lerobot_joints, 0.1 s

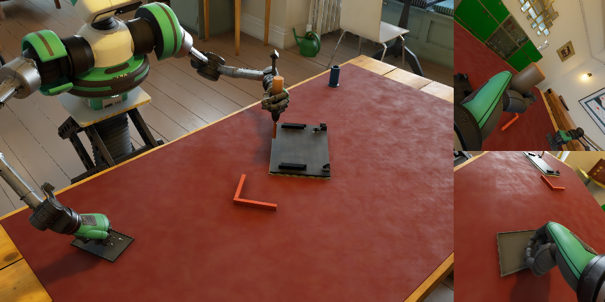R joints 97 63 -113 75 138 -65 -78, 485 -324 776, -21 5 -98, 25 97 -1, 0, tips 18 38 106, 19 51 108, 7 44 70, -10 41 62, -21 40 57. L joints 4 45 15 106 122 -44 22, 525 275 999, 17 -99 0, -99 -17 -1, 0, tips 14 -49 121, 23 -43 123, 5 -46 123, -9 -34 65, -21 -36 65. Torso joints 205. Base. Camera 1409 -653 1720, -62 54 -58, 66 75 0
{"right_j1.pos": 97.0, "right_j2.pos": 62.9, "right_j3.pos": -112.9, "right_j4.pos": 75.2, "right_j5.pos": 138.2, "right_j6.pos": -65.0, "right_j7.pos": -78.4, "right_grip.pos": 0, "right_thumb_x.pos": 17.9, "right_thumb_y.pos": 38.2, "right_thumb_z.pos": 106.3, "right_index_x.pos": 19.1, "right_index_y.pos": 51.0, "right_index_z.pos": 108.1, "right_middle_x.pos": 6.8, "right_middle_y.pos": 43.6, "right_middle_z.pos": 70.2, "right_ring_x.pos": -10.0, "right_ring_y.pos": 41.1, "right_ring_z.pos": 62.1, "right_little_x.pos": -21.4, "right_little_y.pos": 40.1, "right_little_z.pos": 56.5, "left_j1.pos": 3.8, "left_j2.pos": 45.1, "left_j3.pos": 14.7, "left_j4.pos": 105.6, "left_j5.pos": 121.6, "left_j6.pos": -44.1, "left_j7.pos": 21.5, "left_grip.pos": 0, "left_thumb_x.pos": 14.0, "left_thumb_y.pos": -48.5, "left_thumb_z.pos": 120.8, "left_index_x.pos": 22.6, "left_index_y.pos": -43.5, "left_index_z.pos": 123.3, "left_middle_x.pos": 4.8, "left_middle_y.pos": -46.5, "left_middle_z.pos": 123.0, "left_ring_x.pos": -9.1, "left_ring_y.pos": -33.5, "left_ring_z.pos": 64.6, "left_little_x.pos": -21.3, "left_little_y.pos": -35.8, "left_little_z.pos": 65.3, "t1.pos": 204.9, "forward.pos": 0.0, "left.pos": 0.0, "turn_left.pos": 0.0}

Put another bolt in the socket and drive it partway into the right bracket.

{"right_j1.pos": 97.0, "right_j2.pos": 62.9, "right_j3.pos": -112.9, "right_j4.pos": 75.3, "right_j5.pos": 138.1, "right_j6.pos": -65.0, "right_j7.pos": -78.4, "right_grip.pos": 0, "right_thumb_x.pos": 17.6, "right_thumb_y.pos": 40.3, "right_thumb_z.pos": 106.1, "right_index_x.pos": 19.1, "right_index_y.pos": 49.8, "right_index_z.pos": 107.1, "right_middle_x.pos": 6.6, "right_middle_y.pos": 43.5, "right_middle_z.pos": 70.8, "right_ring_x.pos": -10.1, "right_ring_y.pos": 41.2, "right_ring_z.pos": 61.8, "right_little_x.pos": -21.2, "right_little_y.pos": 40.1, "right_little_z.pos": 56.5, "left_j1.pos": 3.7, "left_j2.pos": 45.4, "left_j3.pos": 14.8, "left_j4.pos": 105.8, "left_j5.pos": 121.4, "left_j6.pos": -44.0, "left_j7.pos": 21.7, "left_grip.pos": 0, "left_thumb_x.pos": 9.0, "left_thumb_y.pos": -63.3, "left_thumb_z.pos": 113.7, "left_index_x.pos": 17.7, "left_index_y.pos": -32.2, "left_index_z.pos": 117.2, "left_middle_x.pos": 4.9, "left_middle_y.pos": -34.3, "left_middle_z.pos": 115.2, "left_ring_x.pos": -9.2, "left_ring_y.pos": -37.0, "left_ring_z.pos": 60.3, "left_little_x.pos": -20.8, "left_little_y.pos": -39.3, "left_little_z.pos": 58.6, "t1.pos": 205.0, "forward.pos": 0.0, "left.pos": -0.1, "turn_left.pos": 0.0}
